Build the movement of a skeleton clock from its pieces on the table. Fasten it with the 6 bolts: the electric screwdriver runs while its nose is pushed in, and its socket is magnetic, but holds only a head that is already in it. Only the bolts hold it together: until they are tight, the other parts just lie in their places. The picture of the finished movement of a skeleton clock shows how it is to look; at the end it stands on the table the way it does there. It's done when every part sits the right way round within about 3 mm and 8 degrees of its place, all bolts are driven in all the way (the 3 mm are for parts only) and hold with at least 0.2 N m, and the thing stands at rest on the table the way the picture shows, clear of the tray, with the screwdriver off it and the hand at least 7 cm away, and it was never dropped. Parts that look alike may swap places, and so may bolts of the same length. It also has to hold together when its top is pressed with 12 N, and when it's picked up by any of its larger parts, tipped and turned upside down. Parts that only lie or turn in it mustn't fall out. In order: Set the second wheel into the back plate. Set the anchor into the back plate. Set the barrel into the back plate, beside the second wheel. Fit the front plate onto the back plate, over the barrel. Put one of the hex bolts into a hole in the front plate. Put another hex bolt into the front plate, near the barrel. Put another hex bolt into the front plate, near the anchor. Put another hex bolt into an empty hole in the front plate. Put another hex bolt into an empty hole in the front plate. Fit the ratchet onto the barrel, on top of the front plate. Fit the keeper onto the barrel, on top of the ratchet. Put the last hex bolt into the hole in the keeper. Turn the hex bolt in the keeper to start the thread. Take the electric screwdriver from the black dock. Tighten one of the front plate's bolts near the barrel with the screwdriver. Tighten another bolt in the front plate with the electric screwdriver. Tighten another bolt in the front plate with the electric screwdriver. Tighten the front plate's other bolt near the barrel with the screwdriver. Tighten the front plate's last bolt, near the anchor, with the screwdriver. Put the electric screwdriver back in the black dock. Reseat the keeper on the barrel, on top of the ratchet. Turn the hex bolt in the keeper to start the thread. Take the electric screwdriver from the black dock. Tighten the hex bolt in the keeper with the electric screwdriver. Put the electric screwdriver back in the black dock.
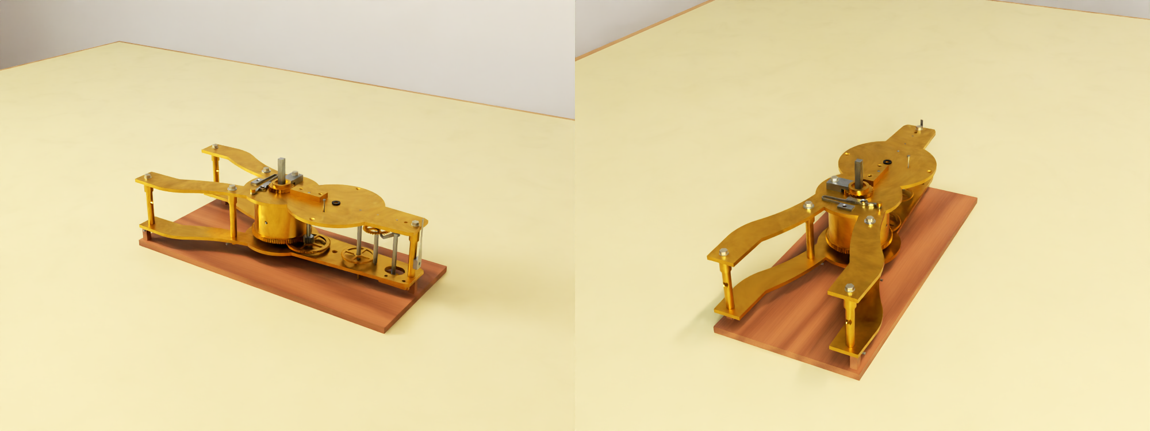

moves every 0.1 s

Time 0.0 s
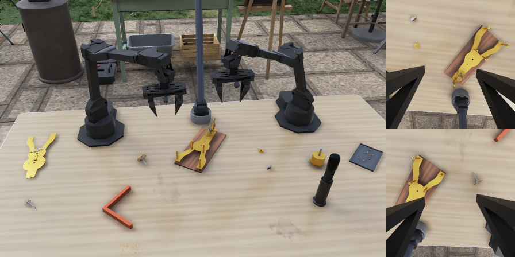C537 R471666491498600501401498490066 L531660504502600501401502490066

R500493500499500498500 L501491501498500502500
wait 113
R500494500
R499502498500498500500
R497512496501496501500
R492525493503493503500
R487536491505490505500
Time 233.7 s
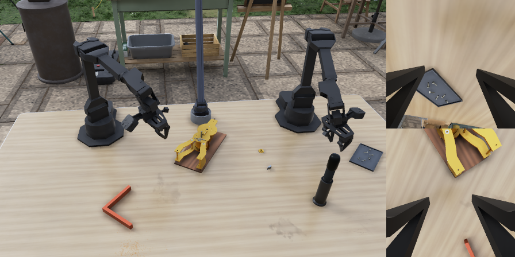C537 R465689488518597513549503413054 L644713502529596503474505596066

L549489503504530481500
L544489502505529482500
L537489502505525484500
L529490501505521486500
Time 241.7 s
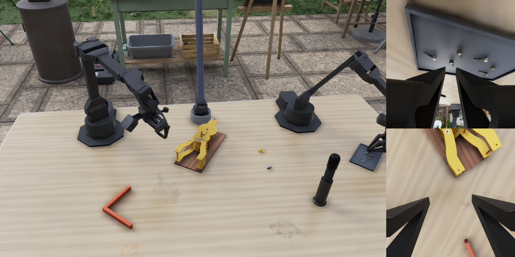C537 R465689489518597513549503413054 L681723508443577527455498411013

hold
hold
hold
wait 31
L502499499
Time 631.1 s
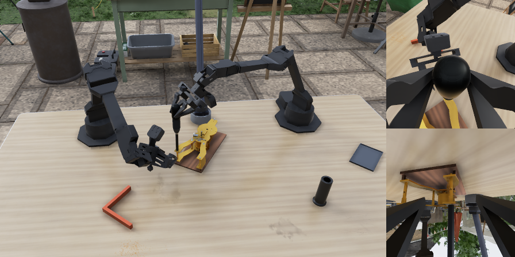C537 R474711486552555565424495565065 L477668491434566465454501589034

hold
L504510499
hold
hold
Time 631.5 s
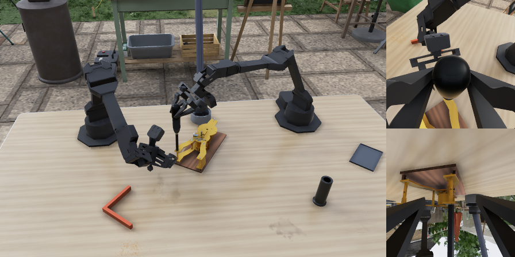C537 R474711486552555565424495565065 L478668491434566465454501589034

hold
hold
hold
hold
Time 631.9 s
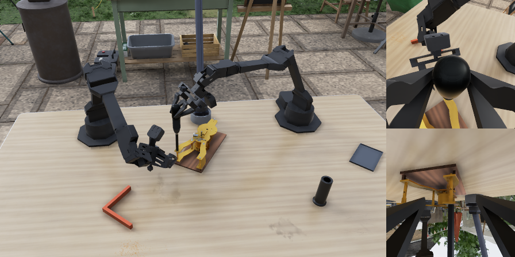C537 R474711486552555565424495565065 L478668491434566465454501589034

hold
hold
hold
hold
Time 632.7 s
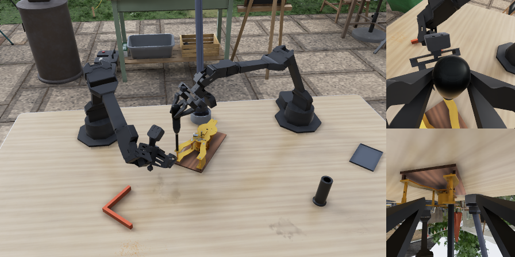C537 R474711486552555565424495565065 L478668491434566464454501589034

hold
hold
hold
hold
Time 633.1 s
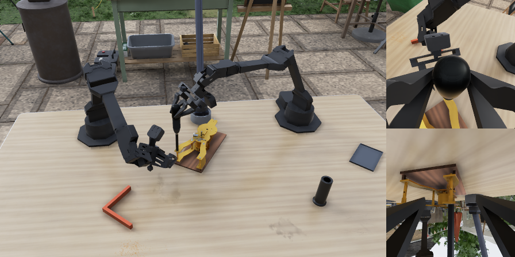C537 R474711486552555565424495565065 L478668491434566464454501589034

hold
hold
hold
hold
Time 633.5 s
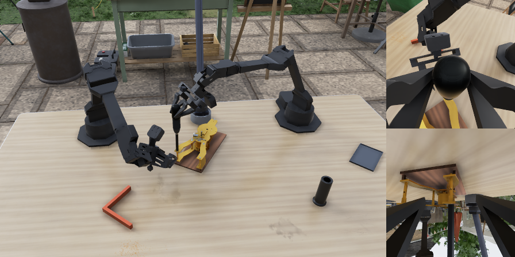C537 R474711486552555565424495565065 L478668491434566464454501589034

hold
hold
hold
hold
hold
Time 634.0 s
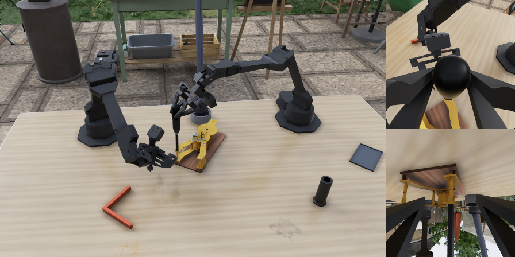C537 R474711486552555565424495565065 L478668491434566464454501589034

hold
hold
hold
hold
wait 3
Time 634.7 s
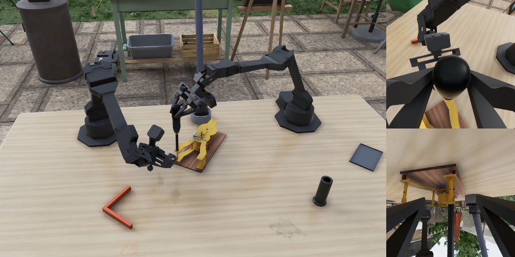C537 R474711486552555565424495565065 L478668491434566464454501589034

hold
hold
hold
hold
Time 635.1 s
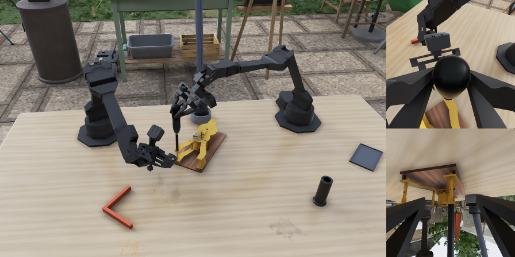C537 R474711486552555565424495565065 L478668491434566464454501589034

hold
hold
hold
hold
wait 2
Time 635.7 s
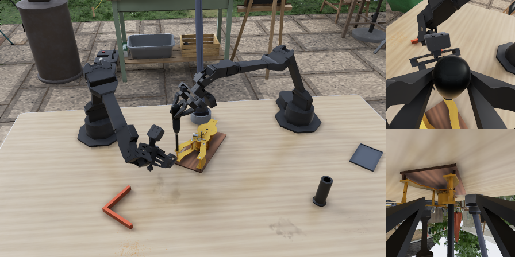C537 R474711486552555565424495565065 L478668491434566464454501589034

hold
hold
hold
hold
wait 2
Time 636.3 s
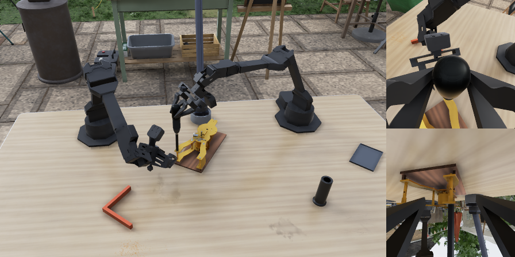C537 R474711486552555565424495565065 L478668491434566464454501589034

hold
L503508499
L502497499500500499500
L500483498498500502500
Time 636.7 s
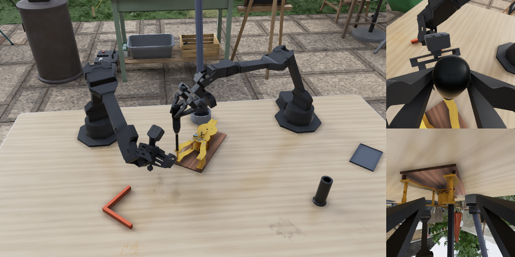C537 R474711486552555565424495565065 L478668491434566464454501589034

L499472498497500505500
L499463497496500507500
L499460498
L499458498
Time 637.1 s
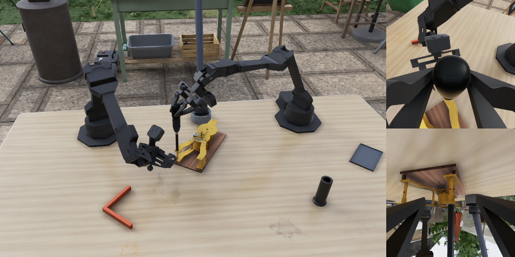C537 R474711486552555565424495565065 L477666491434566464454501589034

L500459500496500506500
L502465504498501504500
L509459512
L516448520
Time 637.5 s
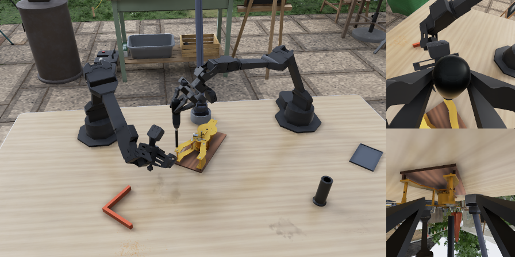C537 R474711486552555565424495565065 L478663491434566464454501589034

L523443530497502506500
L530441539496503507500
R500487502496498498500 L532454541496504507500
R498484507494494497500 L531470539
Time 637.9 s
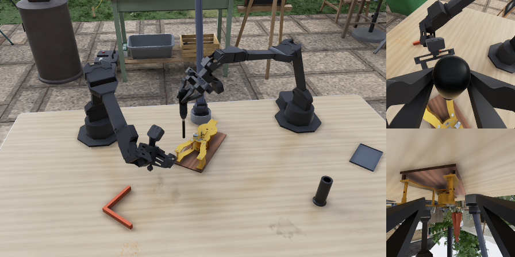C537 R474711486552555565424495565065 L485656499433566466456502590034

R494480515491489496500 L526483530497503506500
R491476524489484496500 L520490522
R487474531487479496500 L513491514
R483472536484475496500 L508489509
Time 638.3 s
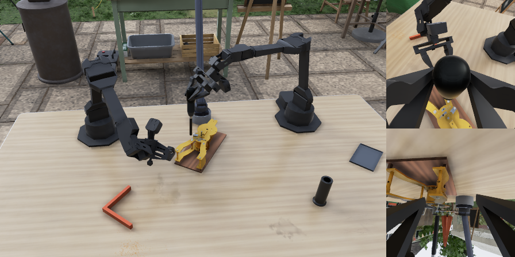C537 R471708491546559566417501556065 L491659506432566467458502591034

R478472538483472495500 L505483506
R474473539482469495500
R472476538482468495500
R471478536482467496500 L502471504
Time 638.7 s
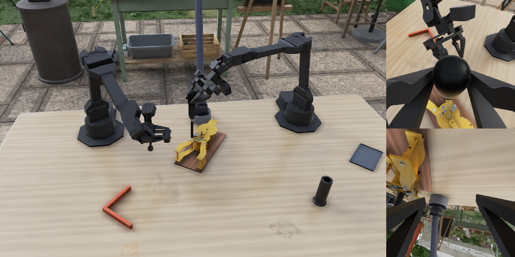C537 R463702504525570567404513523065 L492663507432566467458502591034

R470480533483467496500
R469483530484466497500
R469485527484466497500
R469487524485466497500
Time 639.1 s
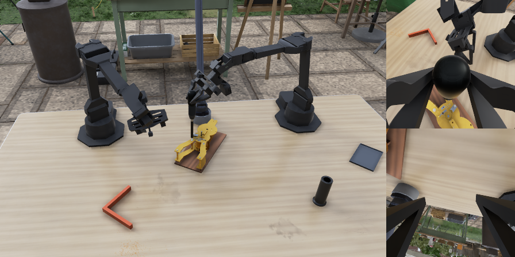C537 R454698513504580559403517484065 L492663507432566467458502591034

R470488520485466497500
R471490516486466497500
R472491513486465498500
R473492510487465498500
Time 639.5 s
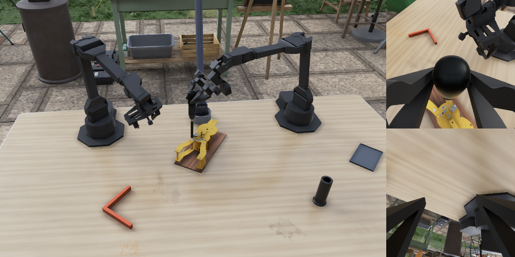C537 R444696519486588545416514447065 L492663507432566467458502591034

R475492506487465499500
R476493503488465499500
R479494499488465500500
R481494497488465500500
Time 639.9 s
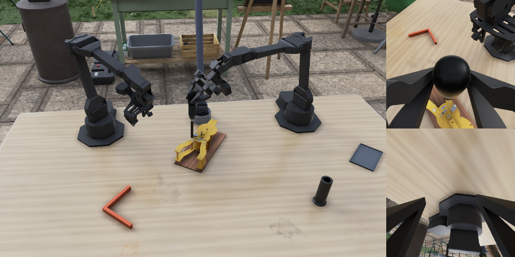C537 R437695520472593526443506418065 L492663507432566467458502591034

R484494494488465501500
R487494492488465501500
R491494490489465502500
R494494488489465502500
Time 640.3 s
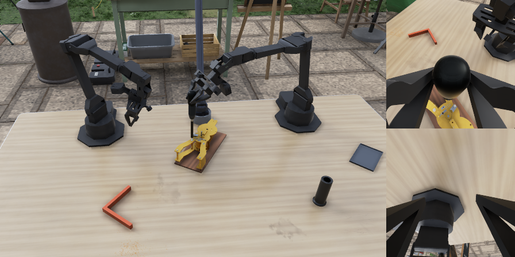C537 R432694518465593503478495403065 L492663507432566467458502591034

R497494487489465503500
R500494486489465503500
R503493485489465504500
R507493484489465505500
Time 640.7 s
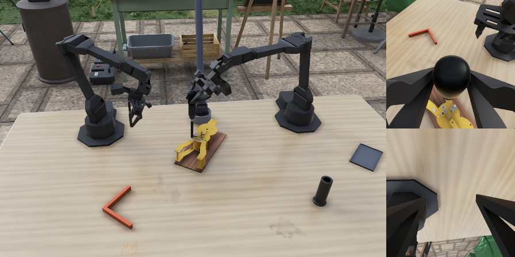C537 R432693514464591479517484403065 L492663507432566467458502591034

R510493483489465506500
R514494484489465506500
R517494485489465507500
R520494486489465508500
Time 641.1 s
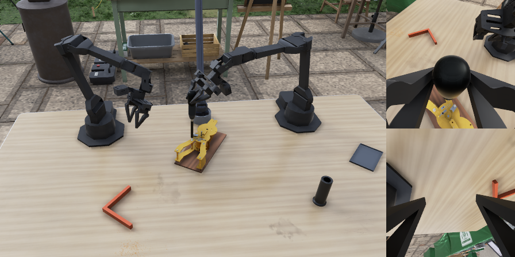C537 R435692509469585457554478419065 L492663507432566467458502591034

R523494487488465509500
R526495488488466509500
R529496490488466510500
R532496492489466510500
